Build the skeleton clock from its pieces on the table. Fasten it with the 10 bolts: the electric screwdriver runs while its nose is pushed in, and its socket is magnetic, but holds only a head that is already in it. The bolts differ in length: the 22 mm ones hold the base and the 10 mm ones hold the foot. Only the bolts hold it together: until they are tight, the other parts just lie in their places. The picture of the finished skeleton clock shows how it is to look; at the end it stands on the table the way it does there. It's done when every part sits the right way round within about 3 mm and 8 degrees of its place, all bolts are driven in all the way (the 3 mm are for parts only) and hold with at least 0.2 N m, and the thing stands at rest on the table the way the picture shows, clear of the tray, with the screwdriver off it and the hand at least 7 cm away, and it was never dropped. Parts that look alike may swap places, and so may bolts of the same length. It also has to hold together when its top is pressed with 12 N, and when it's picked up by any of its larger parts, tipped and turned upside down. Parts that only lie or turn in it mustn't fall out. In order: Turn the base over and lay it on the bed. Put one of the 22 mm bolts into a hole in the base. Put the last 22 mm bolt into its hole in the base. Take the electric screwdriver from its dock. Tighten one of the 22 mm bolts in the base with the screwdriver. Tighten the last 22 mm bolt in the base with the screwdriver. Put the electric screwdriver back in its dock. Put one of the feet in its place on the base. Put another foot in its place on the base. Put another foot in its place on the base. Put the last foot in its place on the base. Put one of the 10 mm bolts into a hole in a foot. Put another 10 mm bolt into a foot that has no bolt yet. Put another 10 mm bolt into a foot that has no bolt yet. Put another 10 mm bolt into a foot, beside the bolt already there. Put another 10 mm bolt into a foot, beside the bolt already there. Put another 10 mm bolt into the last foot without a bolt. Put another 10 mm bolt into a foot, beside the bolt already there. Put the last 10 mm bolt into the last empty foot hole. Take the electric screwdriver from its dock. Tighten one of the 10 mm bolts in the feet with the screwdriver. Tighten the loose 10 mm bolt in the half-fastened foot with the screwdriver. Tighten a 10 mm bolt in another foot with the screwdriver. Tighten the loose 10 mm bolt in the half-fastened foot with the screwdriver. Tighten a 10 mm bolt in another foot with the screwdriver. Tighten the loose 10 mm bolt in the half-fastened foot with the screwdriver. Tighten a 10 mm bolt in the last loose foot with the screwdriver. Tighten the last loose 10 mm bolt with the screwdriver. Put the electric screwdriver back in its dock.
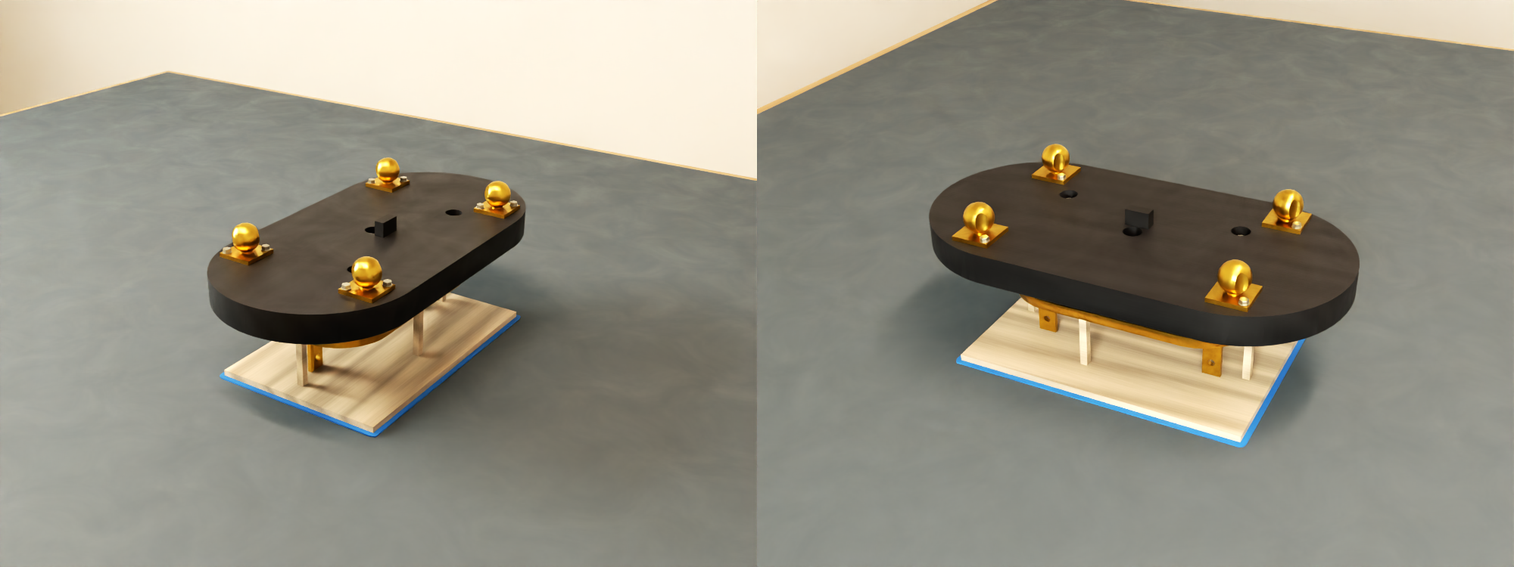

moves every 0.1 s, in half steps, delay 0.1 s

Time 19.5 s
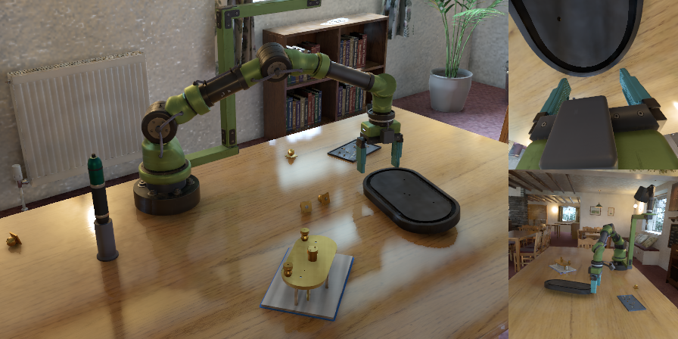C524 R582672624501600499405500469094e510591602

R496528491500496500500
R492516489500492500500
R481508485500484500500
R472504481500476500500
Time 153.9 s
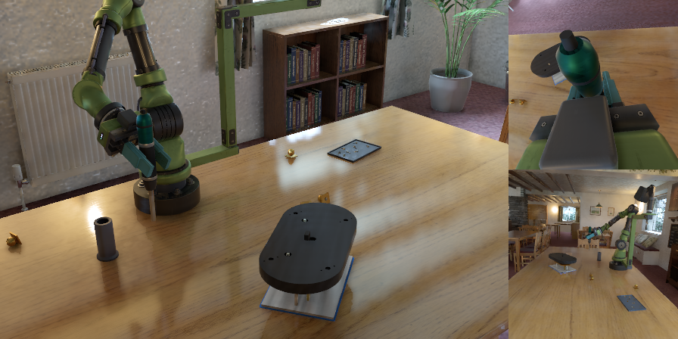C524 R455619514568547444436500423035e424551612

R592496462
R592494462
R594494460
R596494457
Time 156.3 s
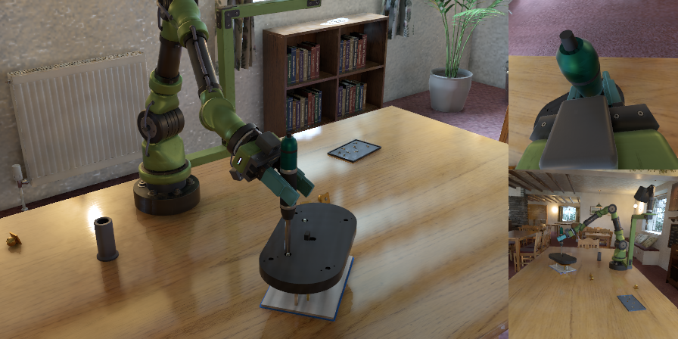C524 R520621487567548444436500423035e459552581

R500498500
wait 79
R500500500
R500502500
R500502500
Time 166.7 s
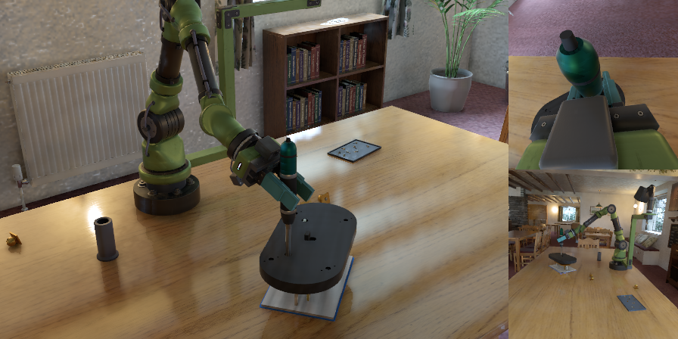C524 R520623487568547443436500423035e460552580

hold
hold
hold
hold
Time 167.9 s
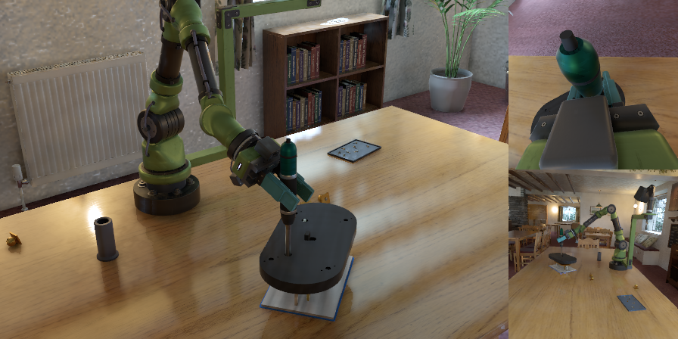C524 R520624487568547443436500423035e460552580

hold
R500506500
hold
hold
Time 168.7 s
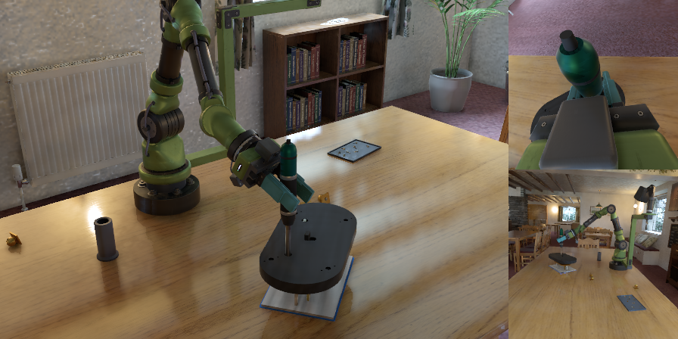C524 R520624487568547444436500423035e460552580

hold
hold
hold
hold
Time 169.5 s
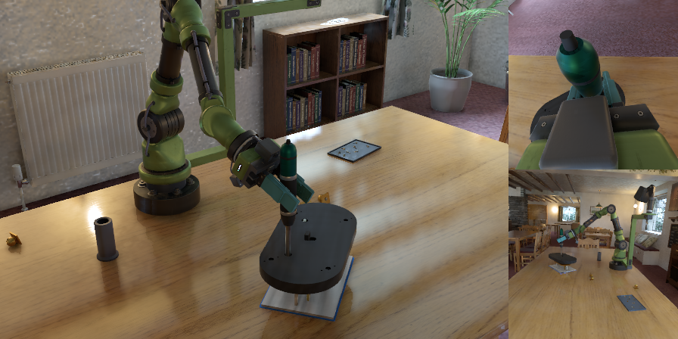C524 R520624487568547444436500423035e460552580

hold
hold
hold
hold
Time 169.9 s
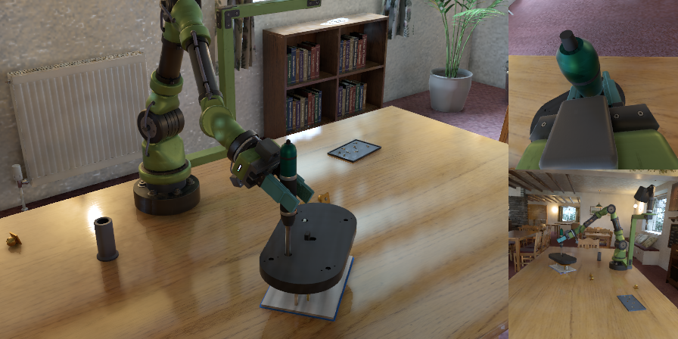C524 R520624487568547444436500423035e461552580

R500508500
hold
hold
hold
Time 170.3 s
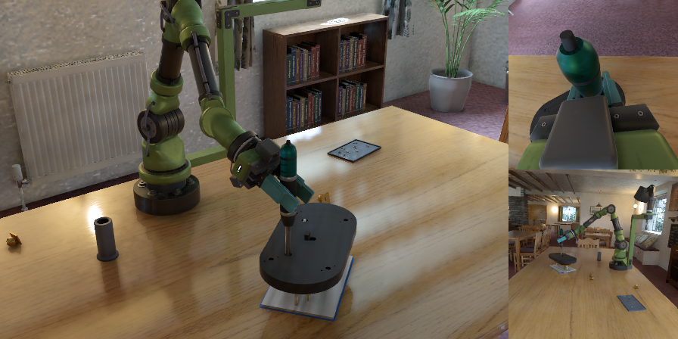C524 R520624487568547444436500423035e461553580

hold
R500508500
hold
hold
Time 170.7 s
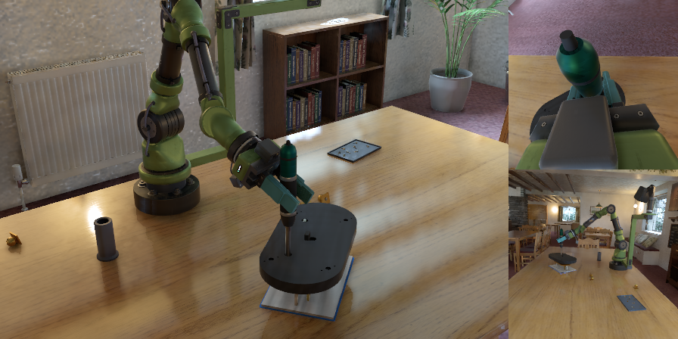C524 R520625487568547444436500423035e461553580

hold
hold
hold
hold
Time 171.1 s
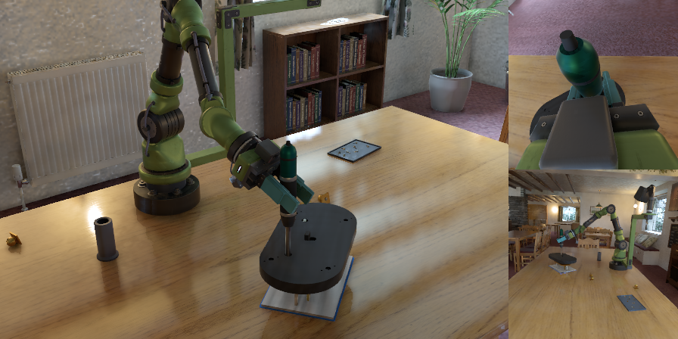C524 R520625487568547444436500423035e461553579

hold
hold
hold
R500508502
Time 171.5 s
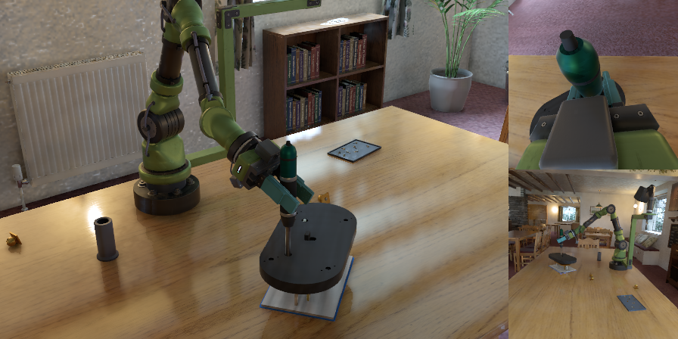C524 R520625487568547444436500423035e461553579

hold
R500506500
hold
hold
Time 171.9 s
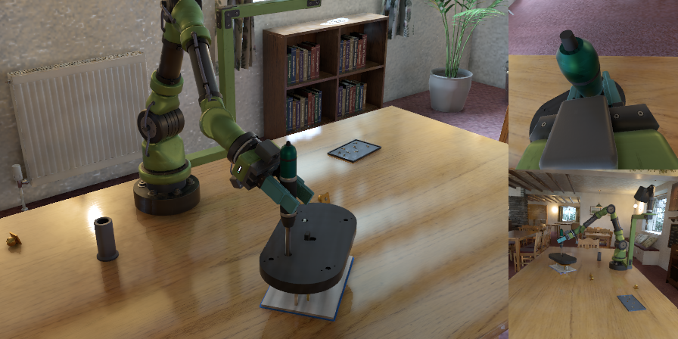C524 R520625487568547444436500423035e461553579

hold
hold
hold
hold
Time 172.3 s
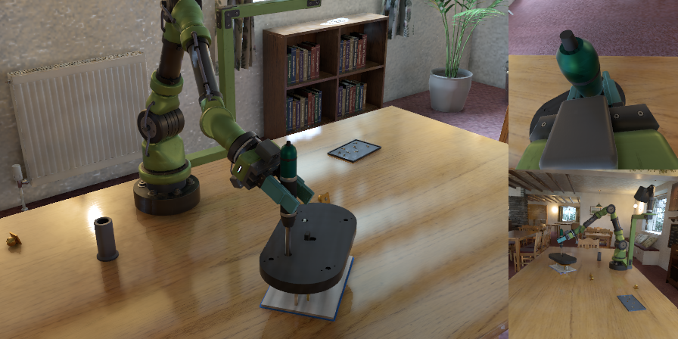C524 R520625487568547444436500423035e461553579

hold
hold
hold
hold
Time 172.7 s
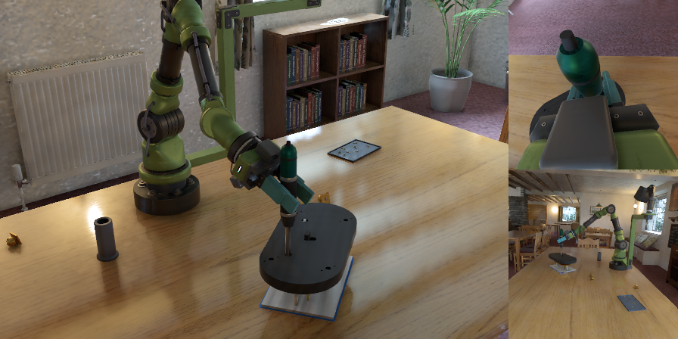C524 R520625487568547444436500423035e461553579

hold
hold
hold
hold
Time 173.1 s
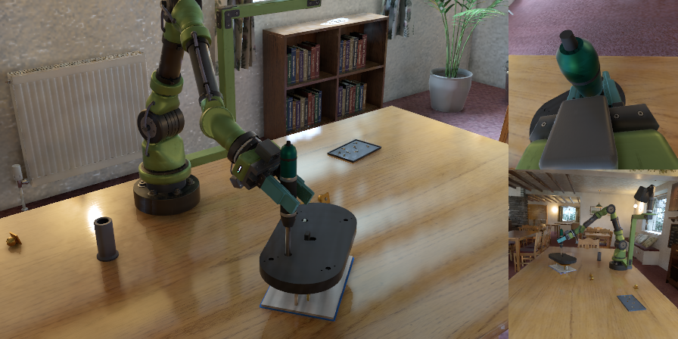C524 R520625487568547444436500423035e461553579

hold
hold
hold
hold
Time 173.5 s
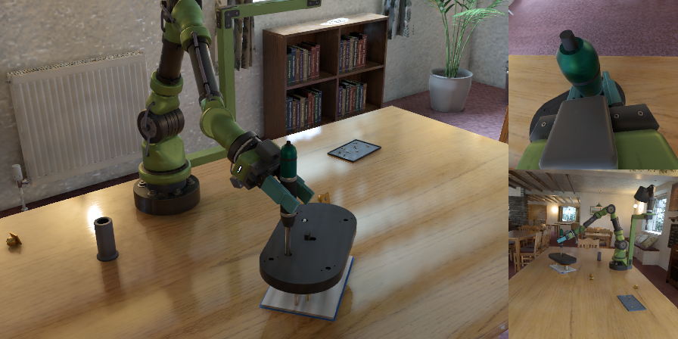C524 R520625487568547444436500423035e461553579

hold
hold
hold
hold
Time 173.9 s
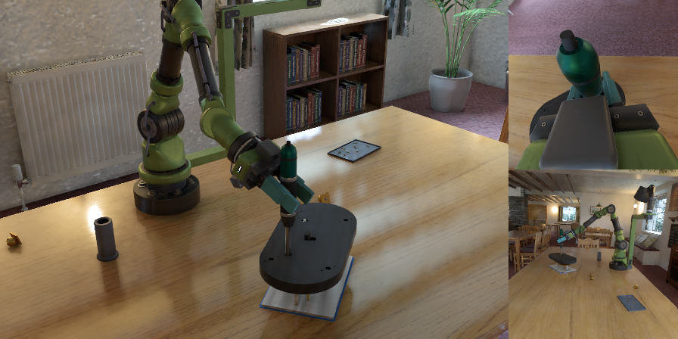C524 R520625487568547444436500423035e461553579

hold
hold
hold
hold
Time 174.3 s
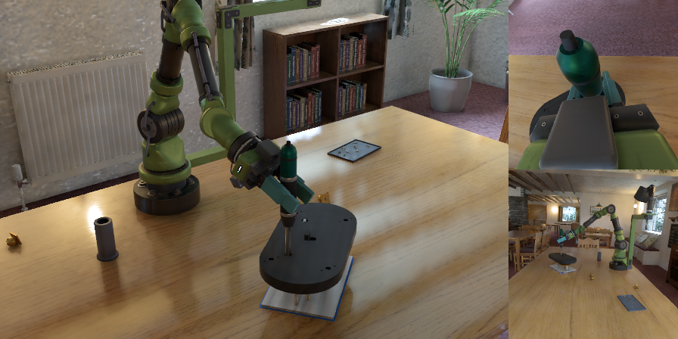C524 R520625487568547444436500423035e461553579

hold
hold
R500504500
R500500500
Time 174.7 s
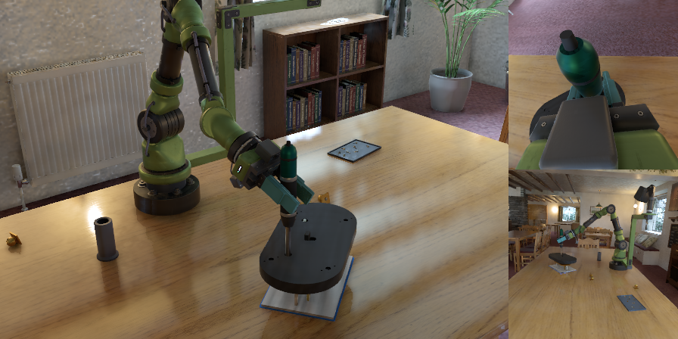C524 R520625487568547444436500423035e461553579

R500492502
R501484506500498500500
R505470517502496500500
R510462531502492502500
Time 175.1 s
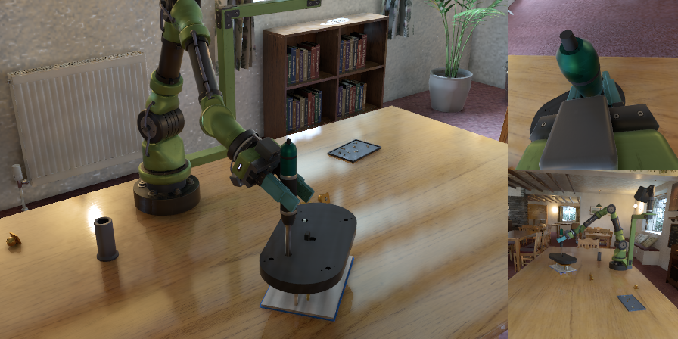C524 R520623487568547444436500423035e460552580

R517462548500486500500
R522464563500482500500
R530474580500476500500
R533486589500472500500
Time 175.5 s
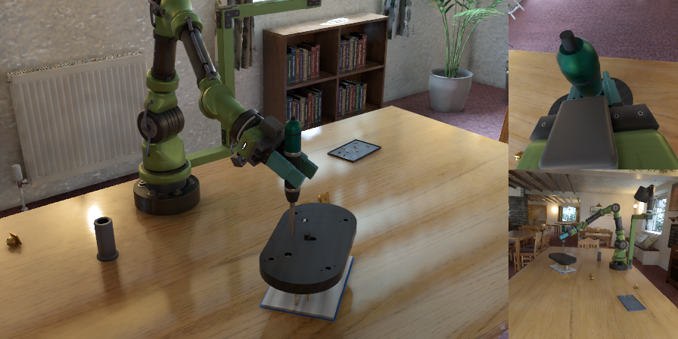C524 R523615497573547451444500417035e452549587

R529500588500474500500
R525512579500478500500
R520520559500484500500
R514524542500488500500
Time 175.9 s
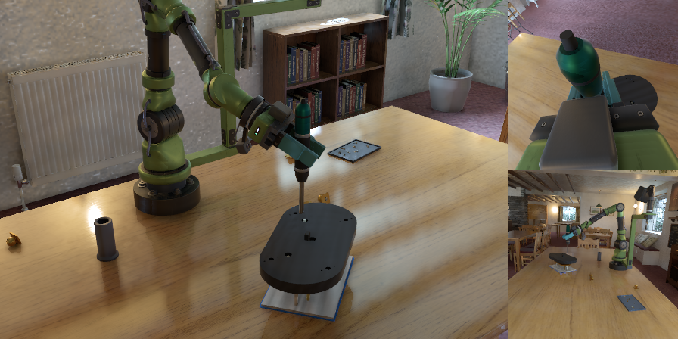C524 R529615516581547465460500408035e446548592

R508524523500492500500
R502520508
R498512502
R498508500
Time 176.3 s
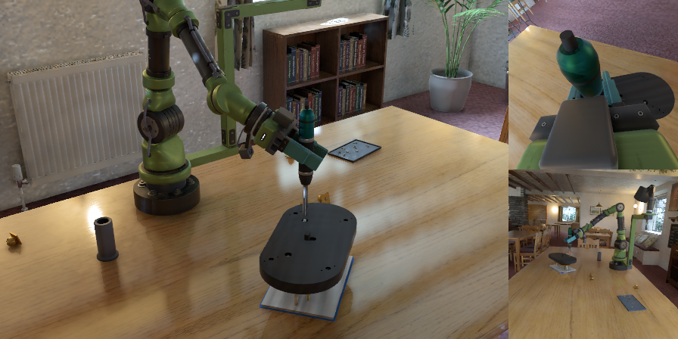C524 R532620522583547470466500406035e447548591

hold
hold
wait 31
R500500500
R500502498500498500500
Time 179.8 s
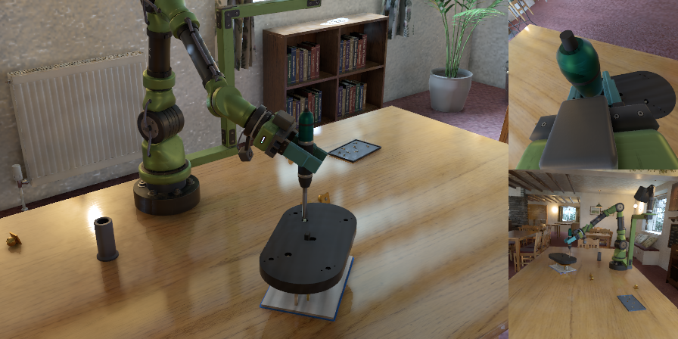C524 R531621522583547470466500406035e448548591

R502504498
R502504498
R500504500
R500504500
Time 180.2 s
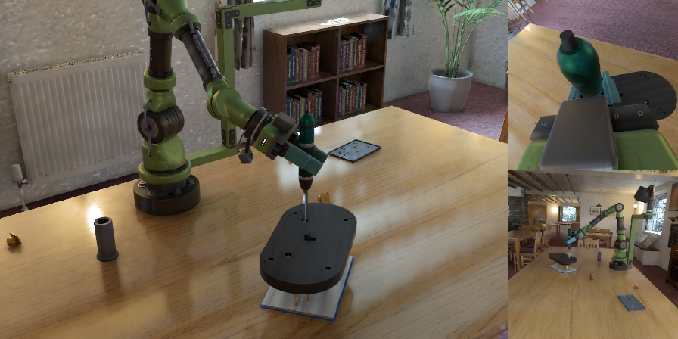C524 R532622522583547471467500406035e449548590

hold
R500502500
R498504500
R498506500
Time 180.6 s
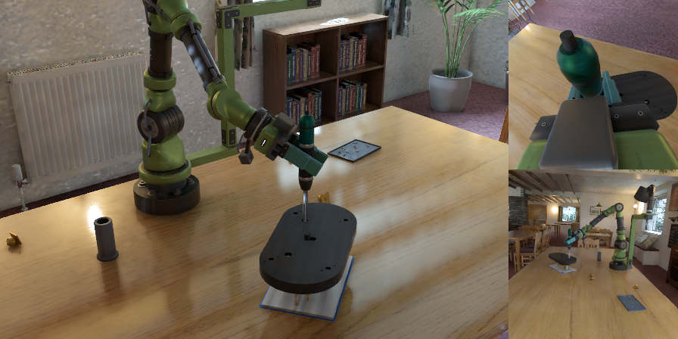C524 R532622522583547471467500406035e449548590

hold
R500508500
R500508500
R500510500
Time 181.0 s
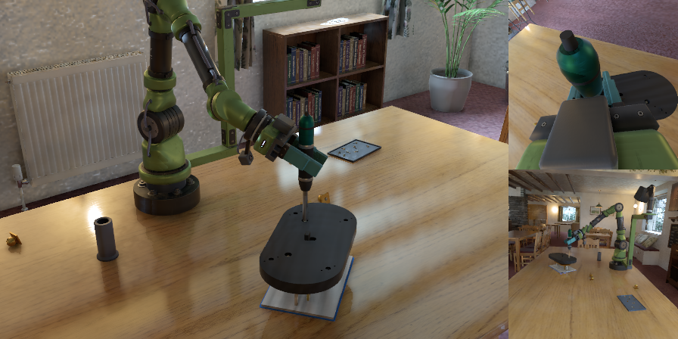C524 R532623522583547471467500406035e450549590

R500510500
R500508500
hold
hold
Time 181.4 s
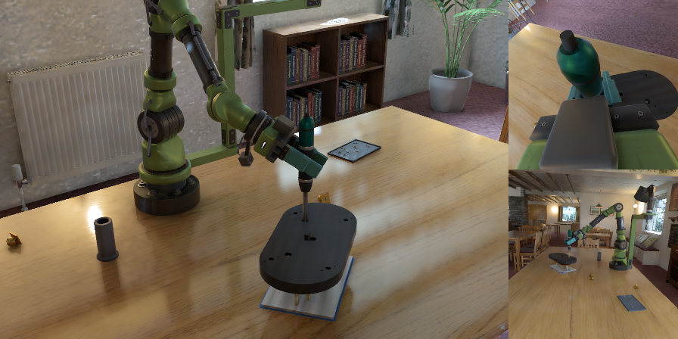C524 R532623522583547471467500406035e450549590

hold
hold
hold
hold
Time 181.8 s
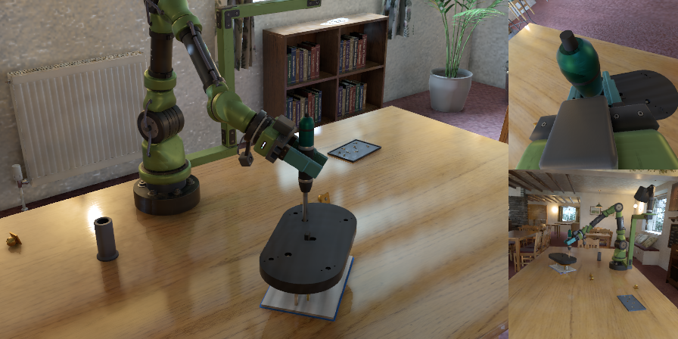C524 R532623522583547471467500406035e450549590

hold
hold
hold
R500506500
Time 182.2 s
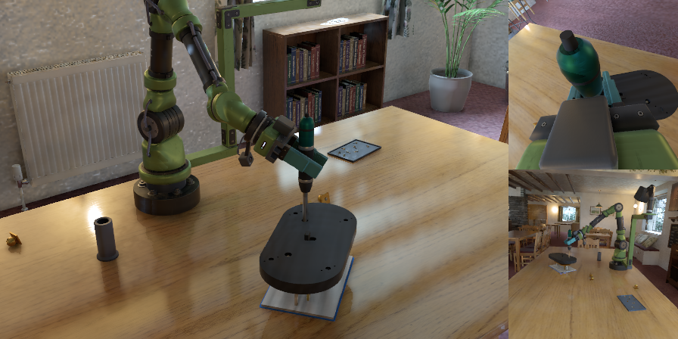C524 R532623522583547471467500406035e450549590

hold
hold
hold
hold
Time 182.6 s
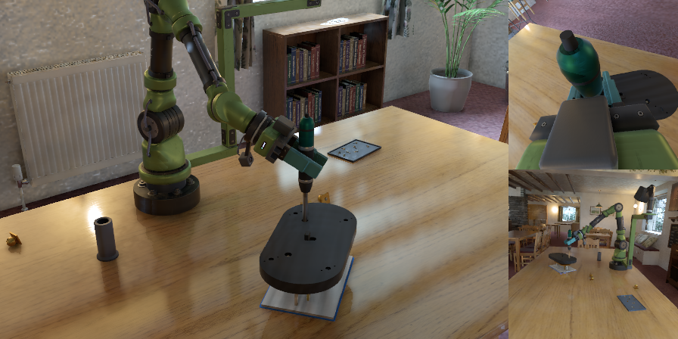C524 R532624522583547471467500406035e450549590

R500506500
hold
hold
hold
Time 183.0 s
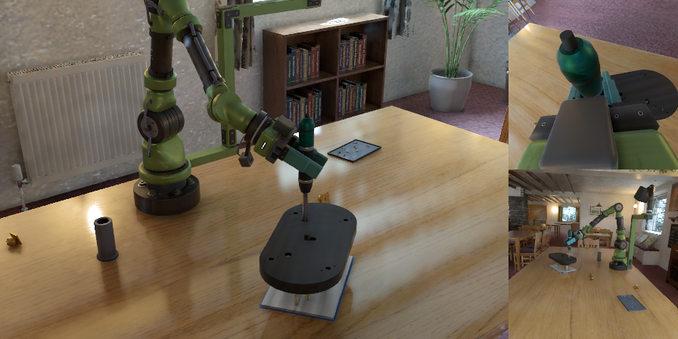C524 R532624522583547471467500406035e450549590

R500506500
hold
R500506500
hold
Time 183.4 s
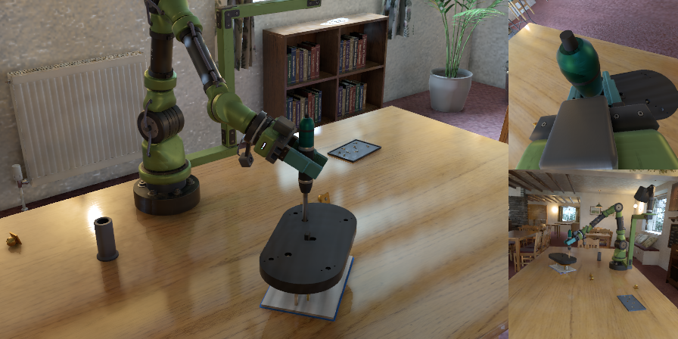C524 R532624522583547471467500406035e450549589

R500506500
hold
R500506500
hold
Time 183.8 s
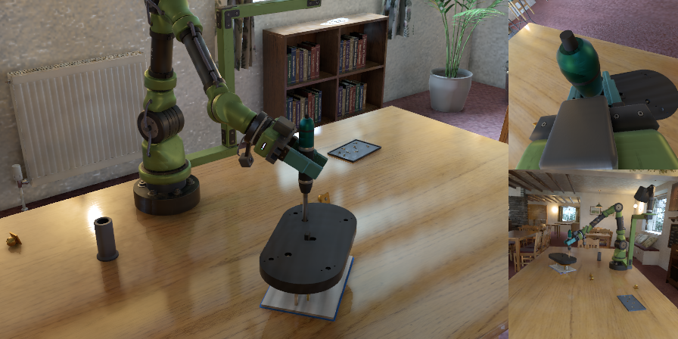C524 R532624522583547471467500406035e450549589

R500506500
hold
hold
hold
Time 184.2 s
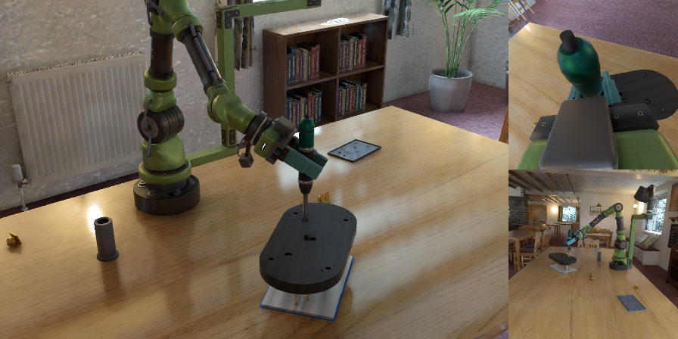C524 R532624522583547471467500406035e451549589

hold
hold
hold
hold
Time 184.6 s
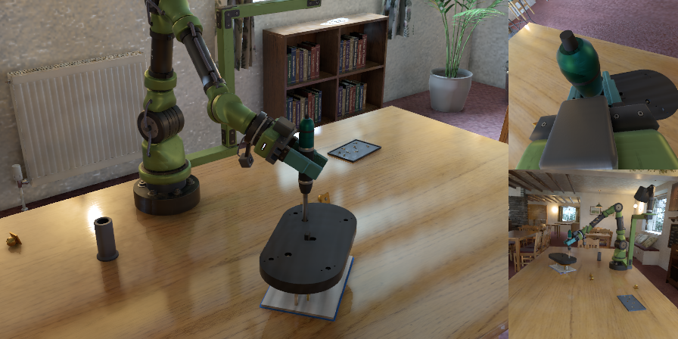C524 R532624522583547471467500406035e451549589

hold
hold
R500506500
hold
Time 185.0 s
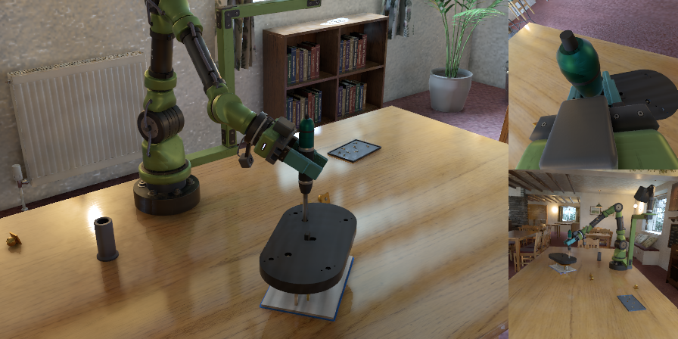C524 R532624522583547471467500406035e451549589

hold
hold
R500506500
hold
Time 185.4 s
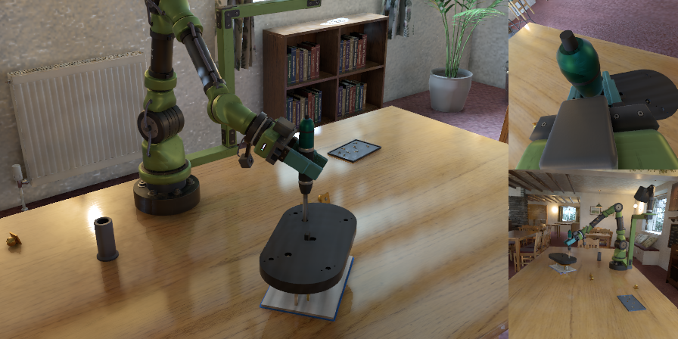C524 R532624522583547471467500406035e451549589

hold
R500506500
hold
hold
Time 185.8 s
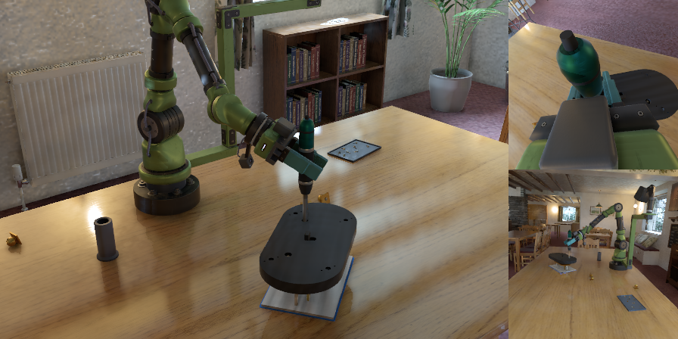C524 R532625522583547471467500406035e451549589

R500506500
hold
hold
R500506500
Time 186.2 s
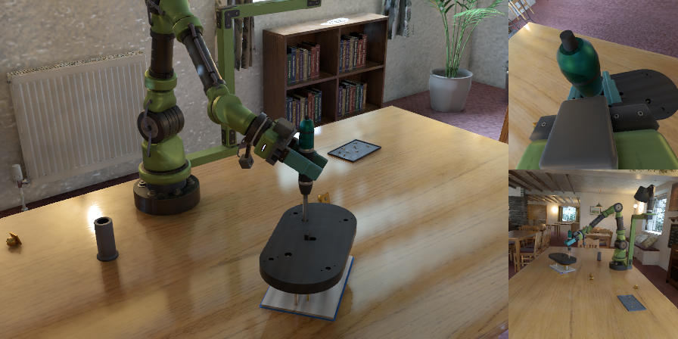C524 R532625522583547471467500406035e451549589

hold
hold
R498506500
hold
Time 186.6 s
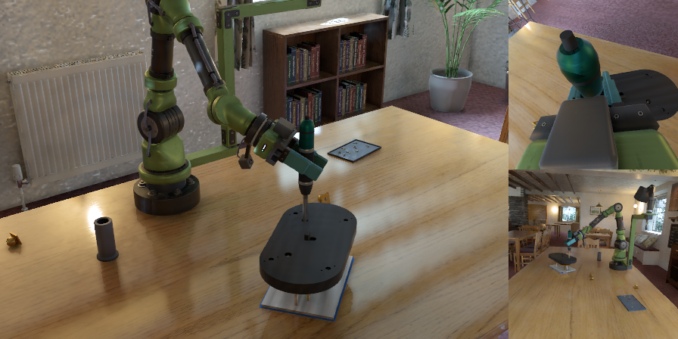C524 R532625522583547471467500405035e451549589

R500508500
hold
hold
hold
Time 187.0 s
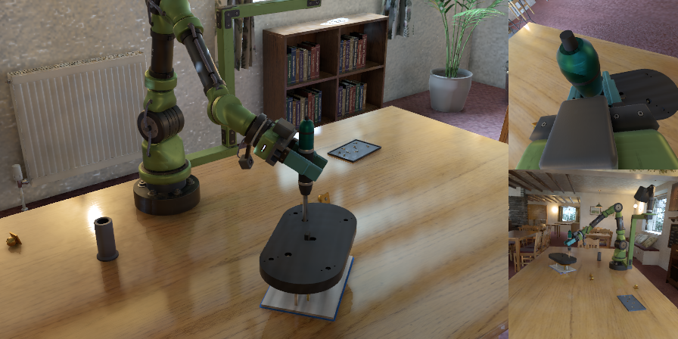C524 R532625522583547471467500406035e451549589

hold
hold
hold
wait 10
R500504500
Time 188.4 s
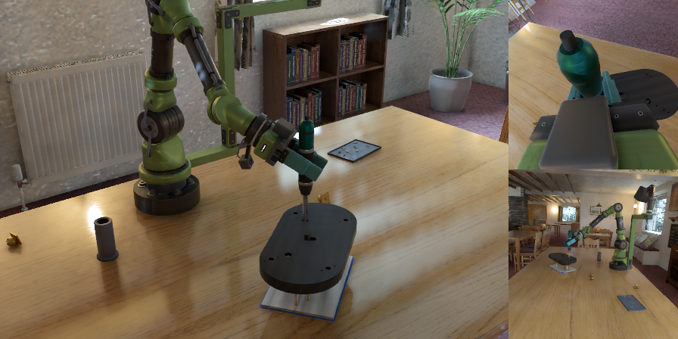C524 R532625522583547471467500406035e451549589

R500502500
R500496500
R500490502
R492484502
